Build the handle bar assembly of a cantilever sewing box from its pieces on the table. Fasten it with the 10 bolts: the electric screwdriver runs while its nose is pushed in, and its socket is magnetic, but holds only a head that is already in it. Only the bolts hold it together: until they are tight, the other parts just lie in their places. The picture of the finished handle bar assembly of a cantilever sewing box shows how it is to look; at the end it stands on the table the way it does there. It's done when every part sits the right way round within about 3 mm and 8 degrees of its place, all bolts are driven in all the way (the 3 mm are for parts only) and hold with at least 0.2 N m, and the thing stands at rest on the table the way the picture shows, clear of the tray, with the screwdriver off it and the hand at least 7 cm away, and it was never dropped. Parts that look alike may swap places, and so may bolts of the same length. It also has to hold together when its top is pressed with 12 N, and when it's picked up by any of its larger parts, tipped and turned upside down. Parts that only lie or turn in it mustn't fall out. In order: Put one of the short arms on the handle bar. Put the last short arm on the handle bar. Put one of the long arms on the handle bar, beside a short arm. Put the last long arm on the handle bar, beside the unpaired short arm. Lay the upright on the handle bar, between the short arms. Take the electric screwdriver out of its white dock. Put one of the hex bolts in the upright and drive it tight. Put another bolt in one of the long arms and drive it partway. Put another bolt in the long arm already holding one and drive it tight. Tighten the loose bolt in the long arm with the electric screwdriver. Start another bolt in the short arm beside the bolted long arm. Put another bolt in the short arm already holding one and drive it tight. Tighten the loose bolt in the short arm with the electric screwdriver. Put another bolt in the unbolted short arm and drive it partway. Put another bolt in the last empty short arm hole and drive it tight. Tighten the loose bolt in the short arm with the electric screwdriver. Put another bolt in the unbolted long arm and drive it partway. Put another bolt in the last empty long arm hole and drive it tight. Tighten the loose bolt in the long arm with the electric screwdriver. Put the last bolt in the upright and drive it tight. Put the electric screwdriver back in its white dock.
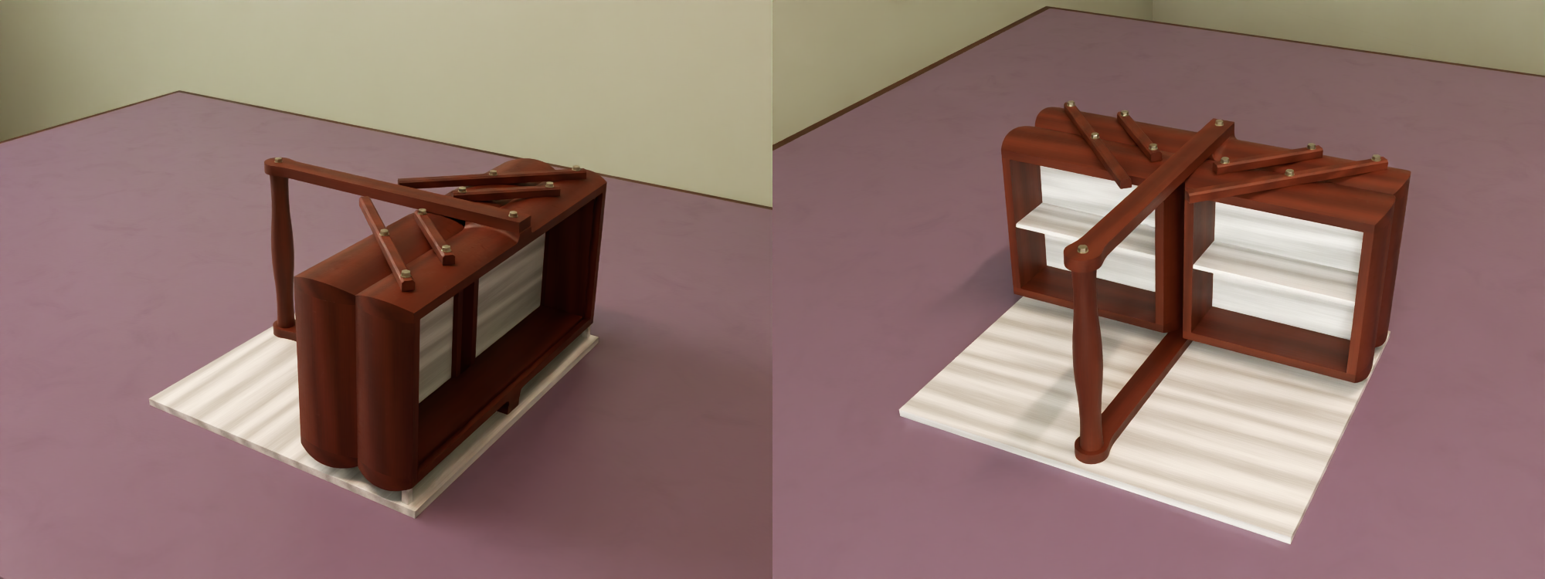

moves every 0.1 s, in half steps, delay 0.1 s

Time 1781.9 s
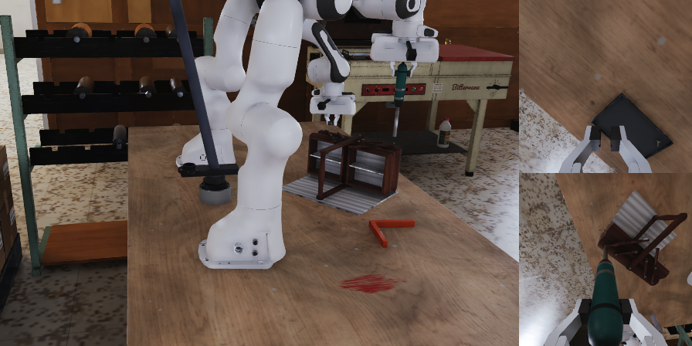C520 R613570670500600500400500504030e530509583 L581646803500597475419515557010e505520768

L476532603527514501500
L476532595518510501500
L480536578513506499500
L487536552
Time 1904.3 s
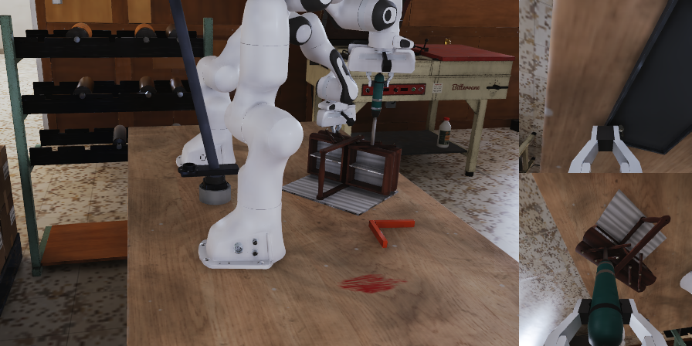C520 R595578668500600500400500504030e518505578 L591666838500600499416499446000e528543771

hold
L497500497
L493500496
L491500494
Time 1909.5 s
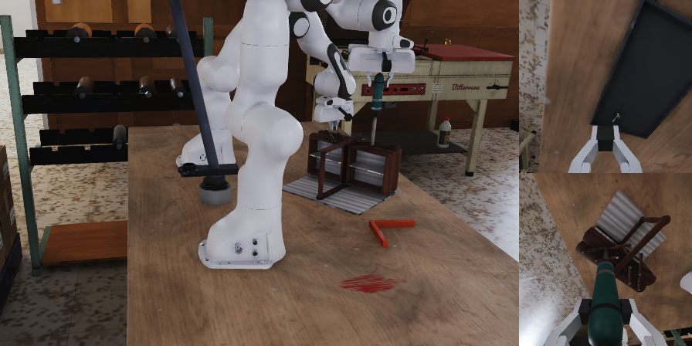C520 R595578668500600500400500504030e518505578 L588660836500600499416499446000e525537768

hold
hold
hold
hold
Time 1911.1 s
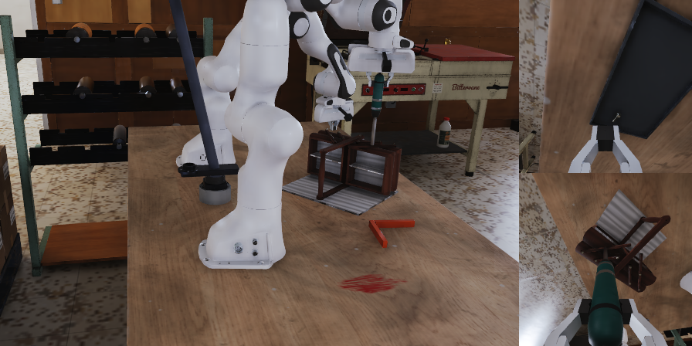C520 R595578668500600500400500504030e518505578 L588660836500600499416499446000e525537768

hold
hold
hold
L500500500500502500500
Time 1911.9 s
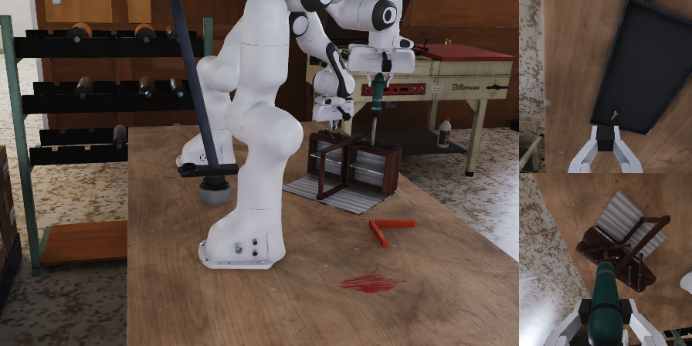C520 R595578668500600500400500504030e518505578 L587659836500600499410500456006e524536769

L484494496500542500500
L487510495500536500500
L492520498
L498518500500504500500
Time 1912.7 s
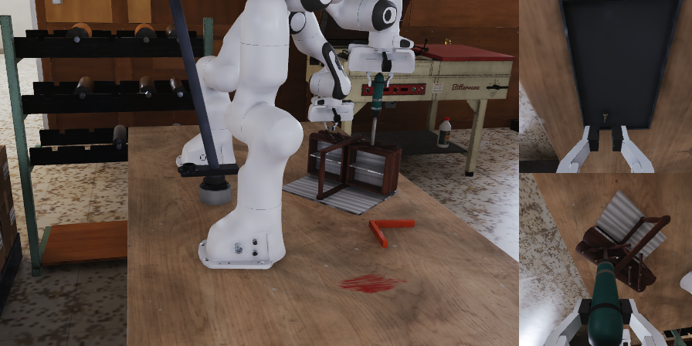C520 R595578668500600500400500504030e518505578 L584661835500600499401500483014e521535771

hold
hold
hold
hold
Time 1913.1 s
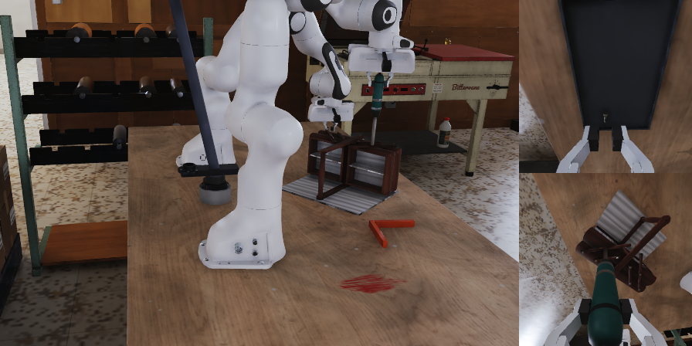C520 R595578668500600500400500504030e518505578 L584661835500600499401500483014e521535771

hold
hold
hold
hold
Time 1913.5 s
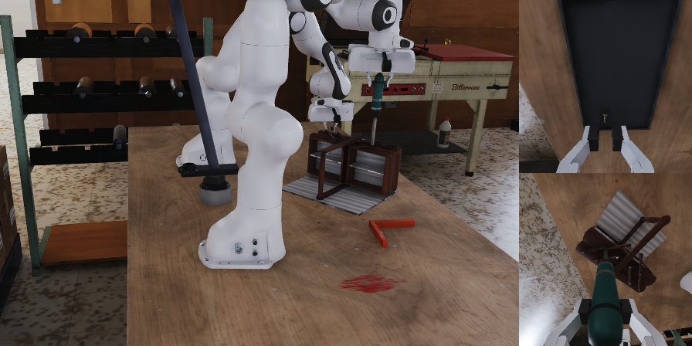C520 R595578668500600500400500504030e518505578 L584661835500600499401500483014e521535771

hold
hold
hold
hold
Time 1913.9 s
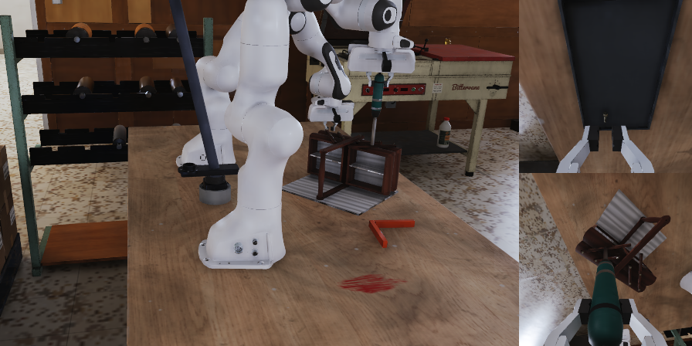C520 R595578668500600500400500504030e518505578 L584661835500600499401500483014e521535771

hold
hold
hold
hold
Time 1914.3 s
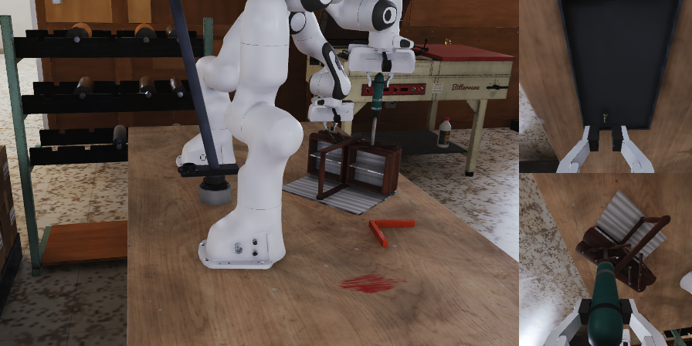C520 R595578668500600500400500504030e518505578 L584661835500600499401500483014e521535771

hold
hold
hold
hold
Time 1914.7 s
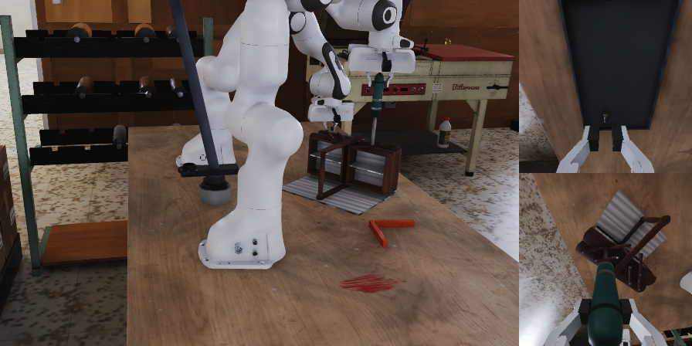C520 R595578668500600500400500504030e518505578 L584661835500600499401500483014e521535771

hold
hold
hold
hold
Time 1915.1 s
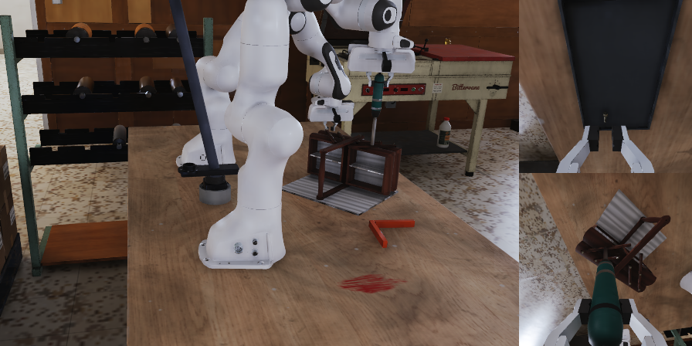C520 R595578668500600500400500504030e518505578 L584661835500600499401500483014e521535771

hold
hold
hold
hold
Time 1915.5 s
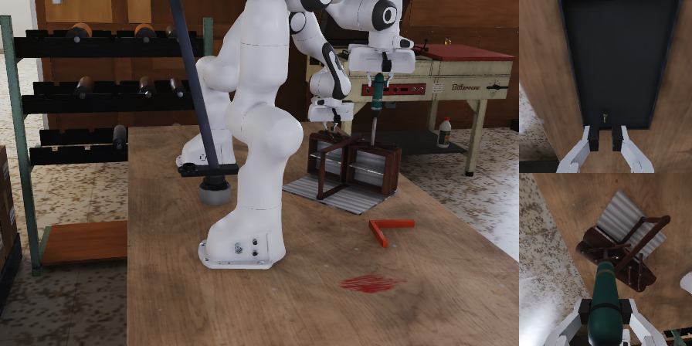C520 R595578668500600500400500504030e518505578 L584661835500600499401500483014e521535771

hold
hold
hold
hold
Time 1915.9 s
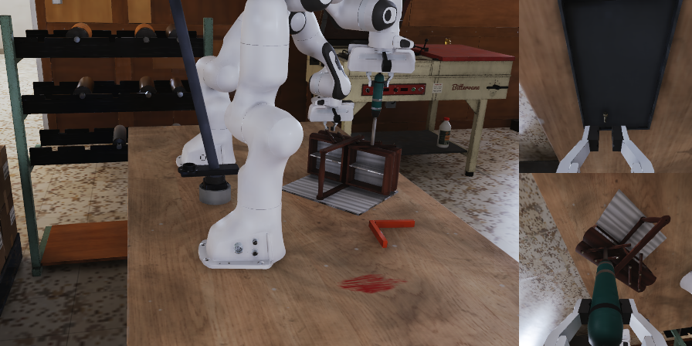C520 R595578668500600500400500504030e518505578 L584661835500600499401500483014e521535771

hold
hold
hold
hold
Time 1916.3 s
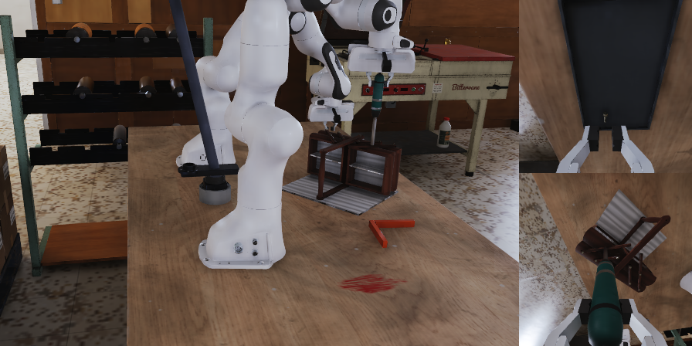C520 R595578668500600500400500504030e518505578 L584661835500600499401500483014e521535771

hold
hold
hold
hold
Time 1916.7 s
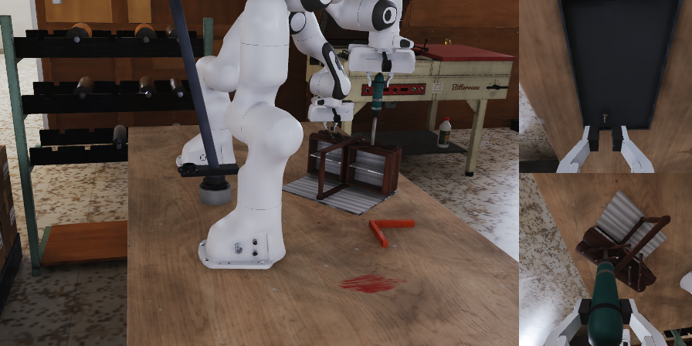C520 R595578668500600500400500504030e518505578 L584661835500600499401500483014e521535771

hold
hold
hold
hold
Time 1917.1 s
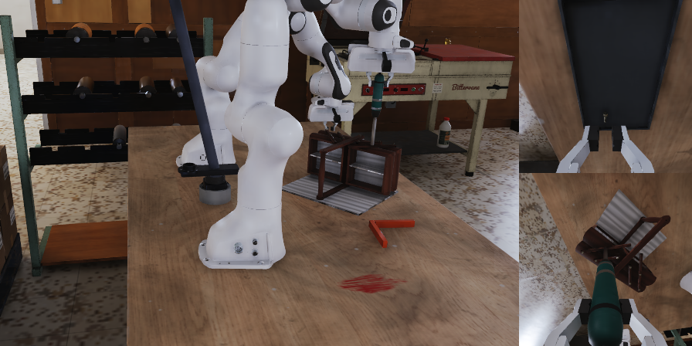C520 R595578668500600500400500504030e518505578 L584661835500600499401500483014e521535771

hold
hold
hold
hold
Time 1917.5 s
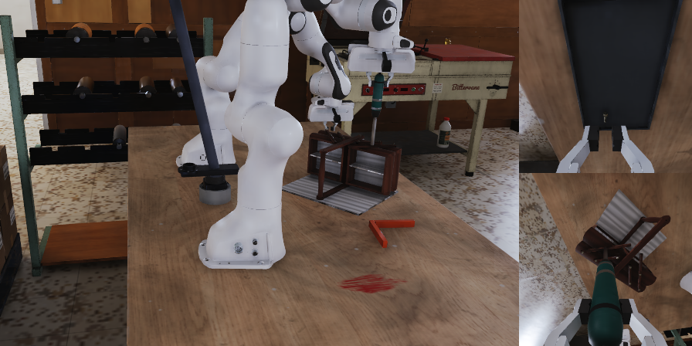C520 R595578668500600500400500504030e518505578 L584661835500600499401500483014e521535771

hold
hold
hold
hold
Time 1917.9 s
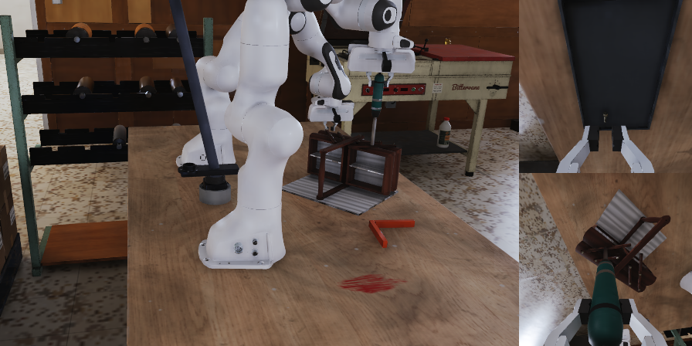C520 R595578668500600500400500504030e518505578 L584661835500600499401500483014e521535771

hold
hold
hold
hold
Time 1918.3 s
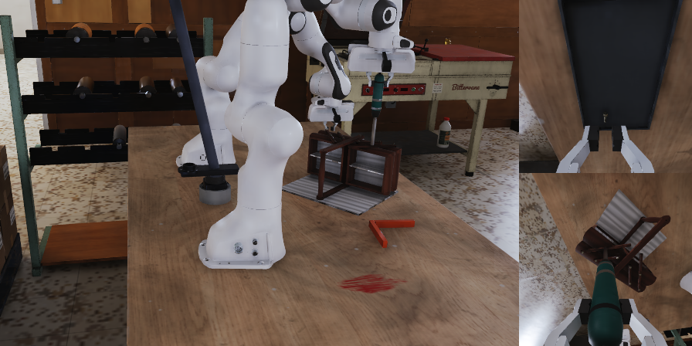C520 R595578668500600500400500504030e518505578 L584661835500600499401500483014e521535771

hold
hold
hold
hold
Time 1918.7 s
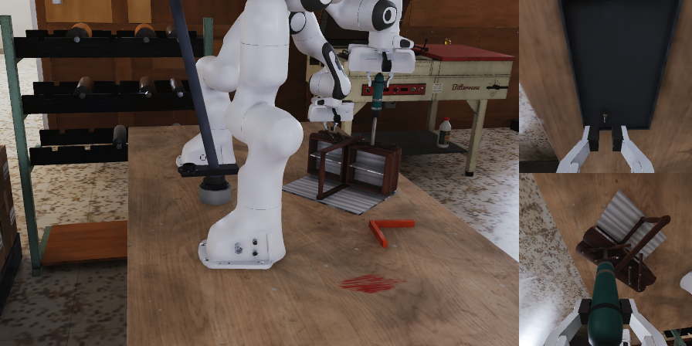C520 R595578668500600500400500504030e518505578 L584661835500600499401500483014e521535771

hold
hold
hold
hold
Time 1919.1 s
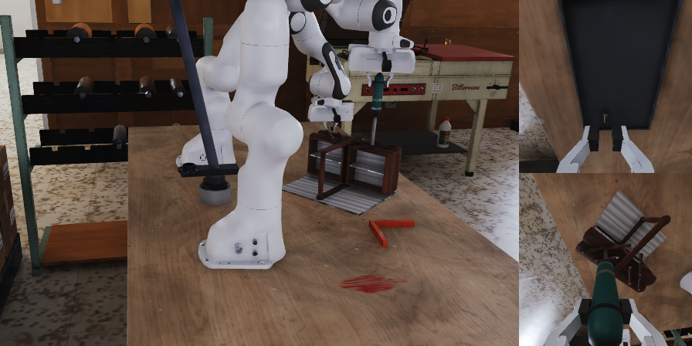C520 R595578668500600500400500504030e518505578 L584661835500600499401500483014e521535771

R500506500 L502506500500502502500
R500496500 L502512500500506502500
R510484501 L500516500500506502500
R524476502 L500514500
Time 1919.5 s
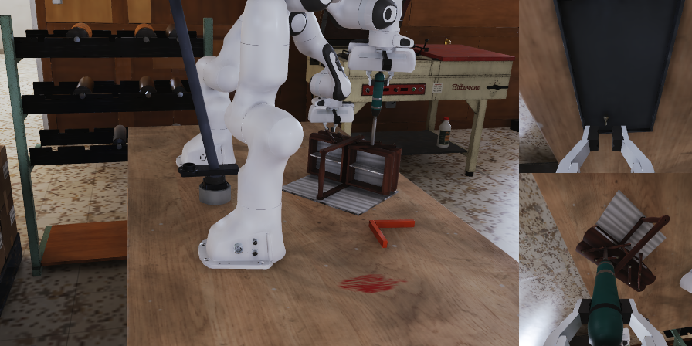C520 R595577668500600500400500504030e518505578 L584662835499600499401499486014e522536771

R545474503 L500510500
R558484506 L500508500
R565498506 L500508500
R561500505 L500508500
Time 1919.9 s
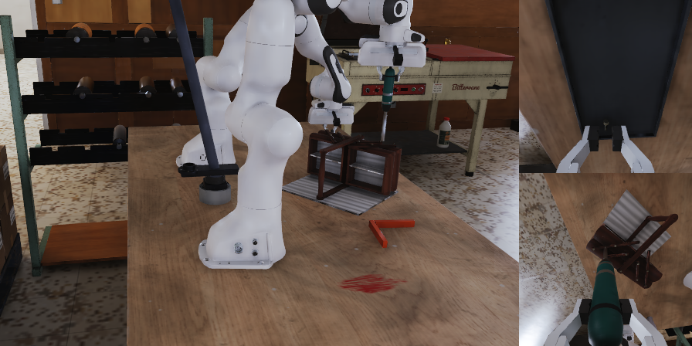C520 R605574669500600500400500504030e523507580 L584664835499600499401499486014e523537772

R542500504 L500504500
R524504504 L500504500
R510508502 L500504498
R502506500 L500506500
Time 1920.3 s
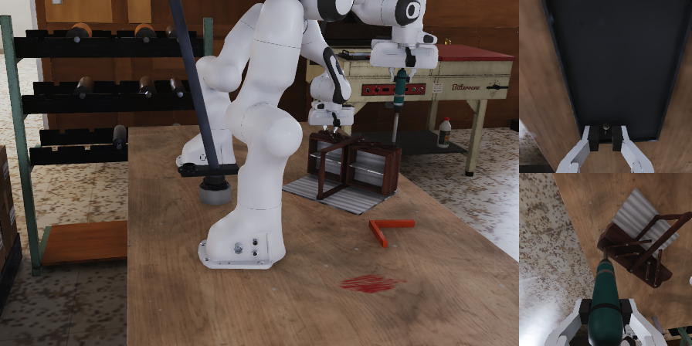C520 R613575670500600500400500504030e530509583 L584666835499600499401499486014e523538772

R500504500
R500504500 L500502500
R500504500500522500500 L500502500
R500504498500554500500
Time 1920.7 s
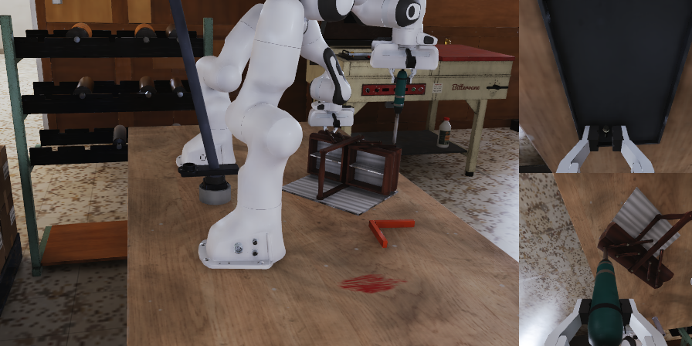C520 R613575670500600500400500506030e531510584 L584666835499600499401499486014e523538772

R500504498500574500500 L500502500
R500504500500576500500
R500504500500532498500
R498504501500470498500
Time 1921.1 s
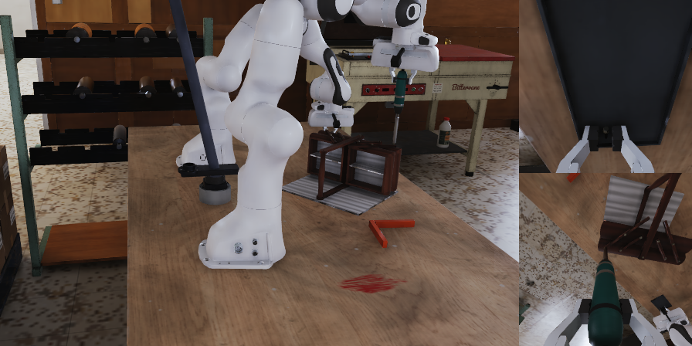C520 R613575670500600500415500552030e530510584 L584667835499600499401499486014e523539772

R498504501500432500500
R500504502500422500500
R500504500500422500500
R500504500500422500500
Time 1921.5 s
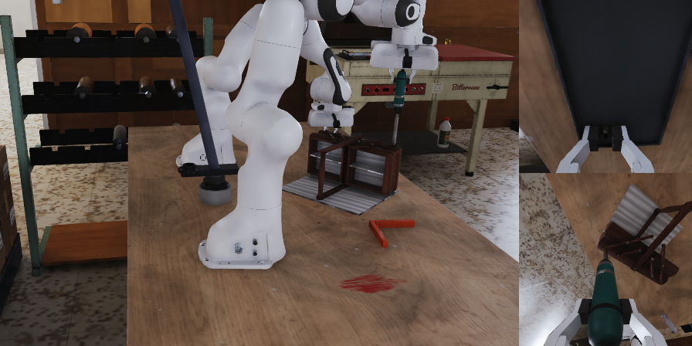C520 R613576670500600500400500507030e531510584 L584667835499600499401499486014e523539772

R498504500500424500500
R498502500500426500500
R500502498500470500500
R502500499500530500500
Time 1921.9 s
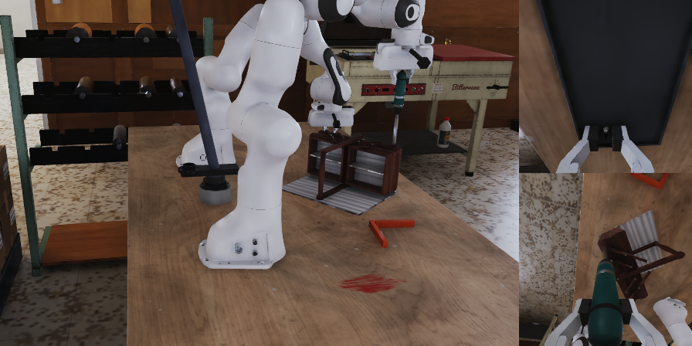C520 R613576670500600499411500455030e531510583 L584667835499600499401499486014e523539772

R502500499500568500500
R500500500500576500500
R500500500500554498500
R500500502499522498500
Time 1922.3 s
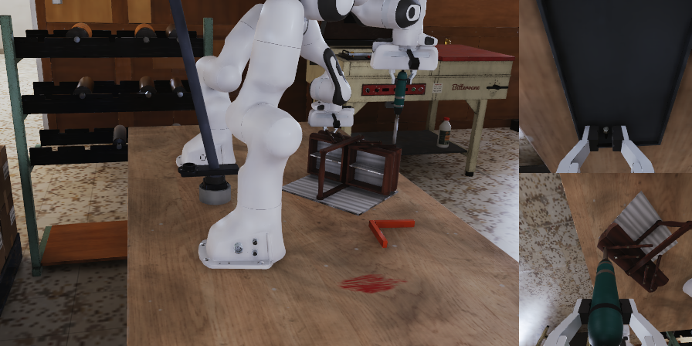C520 R613576670500600500400500500030e531510583 L584667835499600499401499486014e523539772

hold
R502502499500500500500
R500502498
hold
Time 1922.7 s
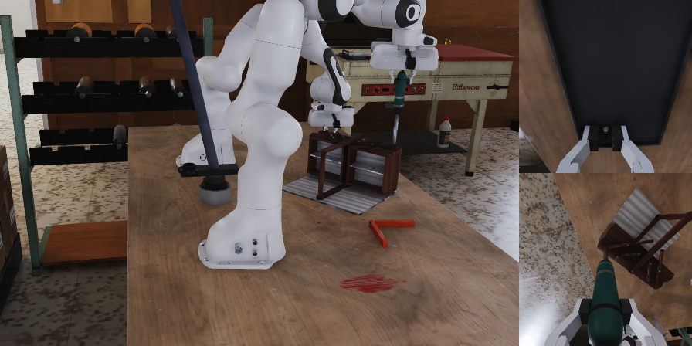C520 R613576670500600500400500504030e531510584 L584667835499600499401499486014e523539772

hold
Le512504485
hold
hold
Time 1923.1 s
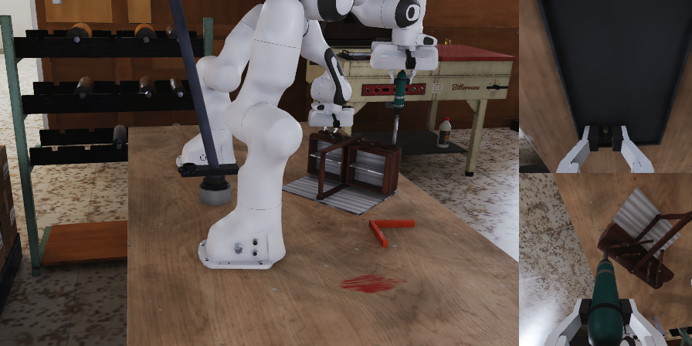C520 R613576670500600500400500504030e531510583 L584667834499600499401499486014e524539771

hold
hold
hold
hold
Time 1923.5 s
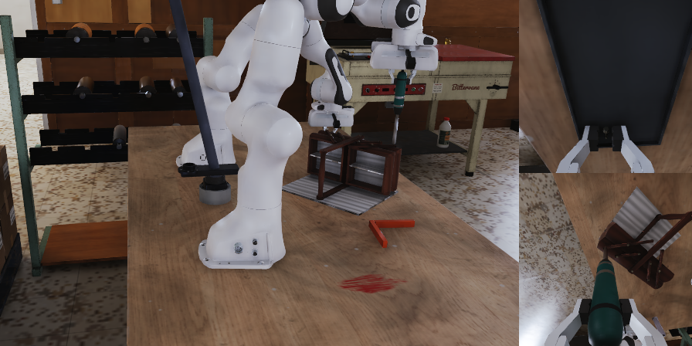C520 R613576670500600500400500504030e531510584 L584667835499600499401499486014e525539770

hold
hold
hold
hold
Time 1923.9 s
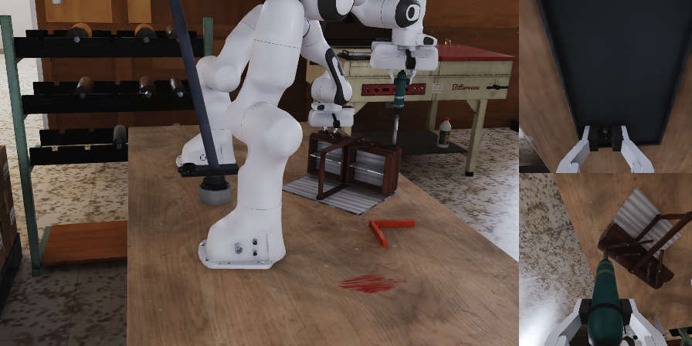C520 R613576670500600500400500504030e531510584 L584667835499600499401499486014e525539770

hold
hold
hold
L500500500500500500486
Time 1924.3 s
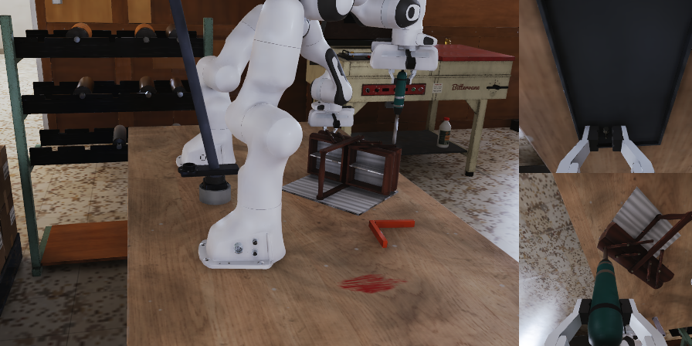C520 R613576670500600500400500504030e531510584 L584667835499600499401499486014e525539770

R500504500
R500508500
R500512498
R500512498
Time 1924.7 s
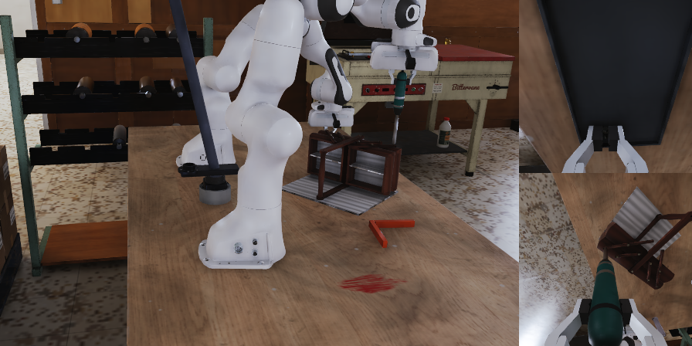C520 R613577670500600500400500504030e531510584 L584667835499600499401499486006e525539770

R500510498
R500512500
hold
hold
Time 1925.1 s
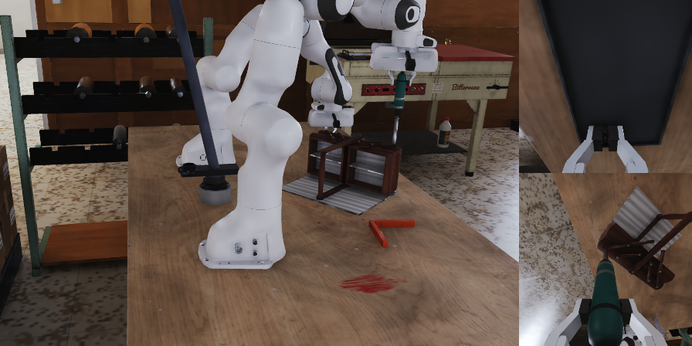C520 R613577670500600500400500504030e531510583 L584667835499600499401499486006e525539770

hold
hold
hold
R500510500
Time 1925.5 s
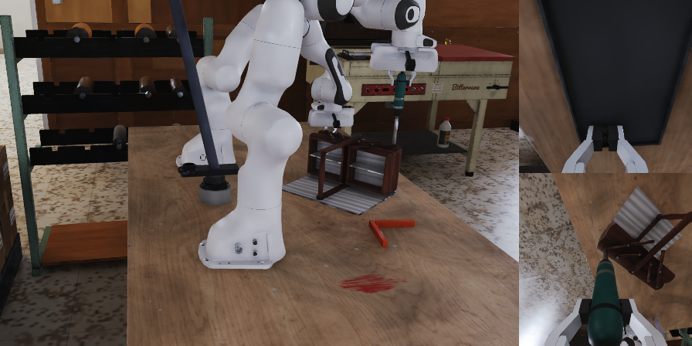C520 R613577670500600500400500504030e531510583 L584667835499600499401499486006e525539770

hold
R500512500
hold
hold
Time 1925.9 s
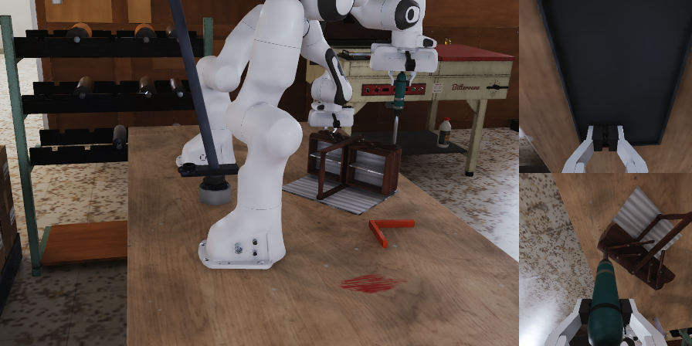C520 R613577670500600500400500504030e531510584 L584667835499600499401499486006e525539770

hold
R500512498
hold
hold
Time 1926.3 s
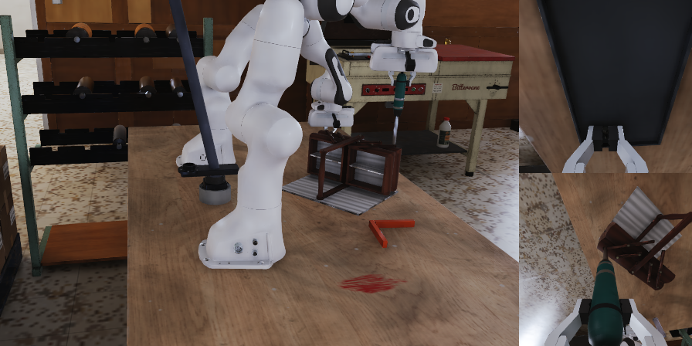C520 R613577670500600500400500504030e531510584 L584667835499600499401499486006e525539770

hold
R500512500
hold
hold
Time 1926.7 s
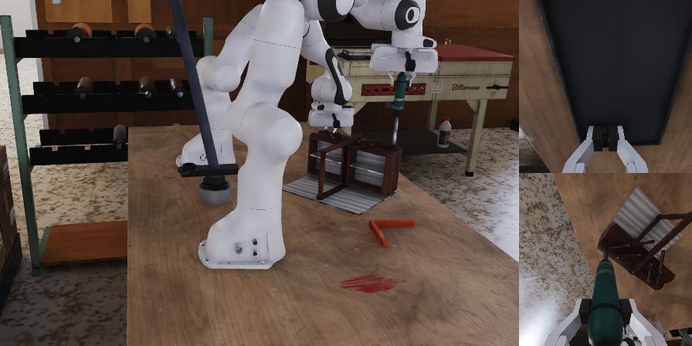C520 R613578670500600500400500504030e531510584 L584667835499600499401499486006e525539770

hold
R500512498
hold
R500514498
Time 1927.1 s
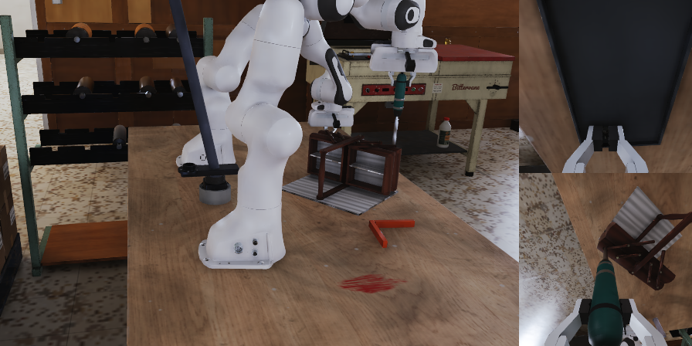C520 R613578670500600500400500504030e531510584 L584667835499600499401499486006e525539770

hold
hold
R500514500
hold
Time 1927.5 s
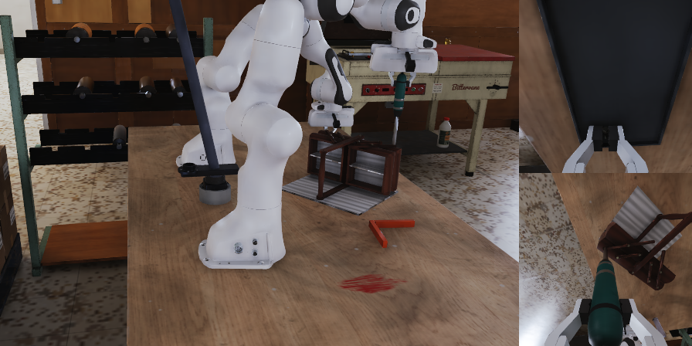C520 R613578670500600500400500504030e531510583 L584667835499600499401499486006e525539770

hold
hold
hold
hold
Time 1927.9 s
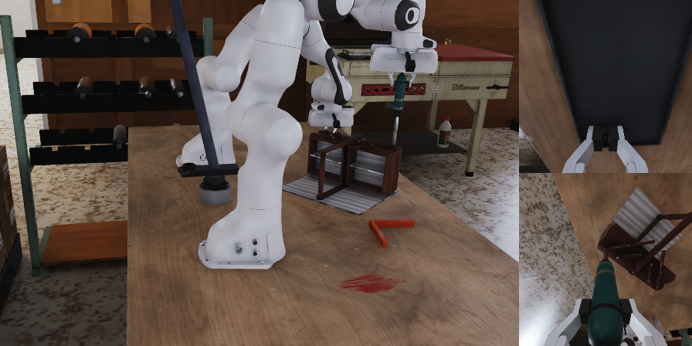C520 R613578670500600500400500504030e531510584 L584667835499600499401499486006e525539770

hold
hold
hold
hold
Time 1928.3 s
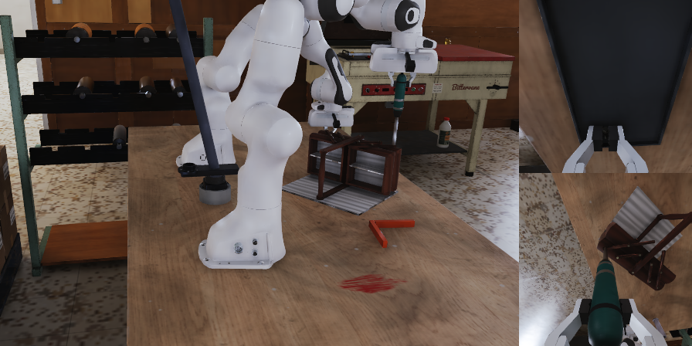C520 R613578670500600500400500504030e531510584 L584667835499600499401499486006e525539770

hold
hold
hold
hold
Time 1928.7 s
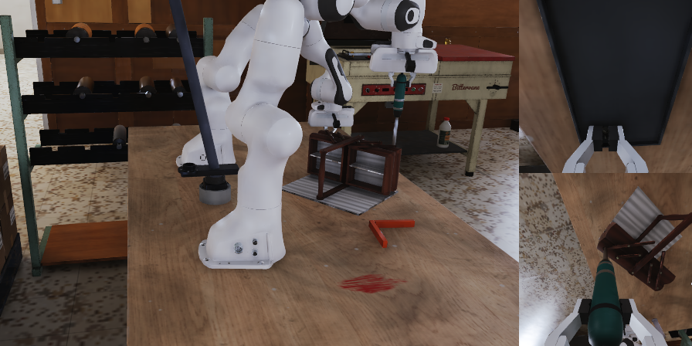C520 R613578670500600500400500503030e531510584 L584667835499600499401499486006e525539770

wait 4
L500500498
L501498496
hold
L500500500500500500514
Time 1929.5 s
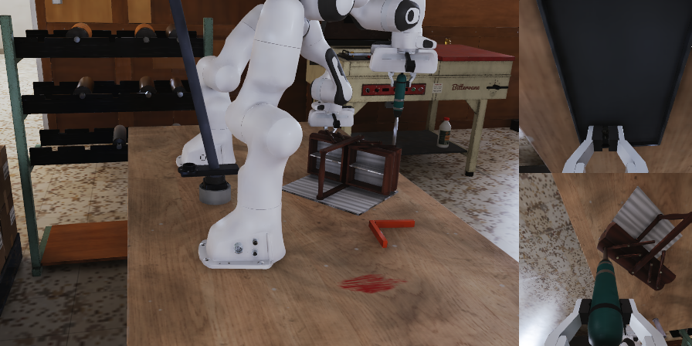C520 R613578670500600500400500504030e531510584 L584667834499600499401499486006e525539770

L500502500500500500506
L500500500
hold
hold
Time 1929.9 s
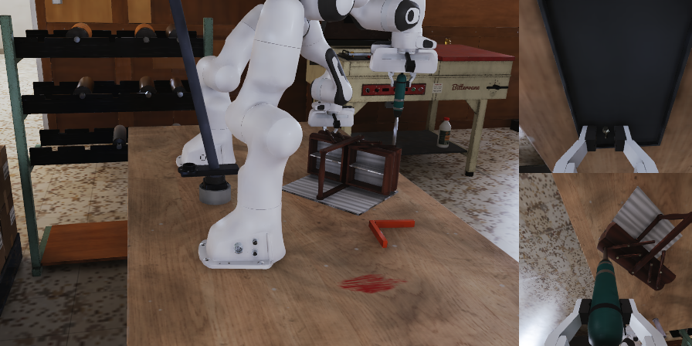C520 R613578670500600500400500504030e531510584 L584666834499600499401499486012e525539770

hold
L500498500
L500492500
L500482502500500500503
L498476508500502500500
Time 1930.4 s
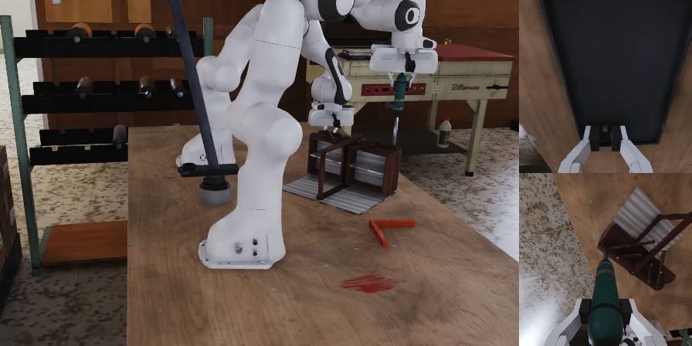C520 R613578670500600500400500504030e531510584 L584666834499600499401499486012e525538770

L499476512
L497482512502502500495
L498490508
L499496504500500498500
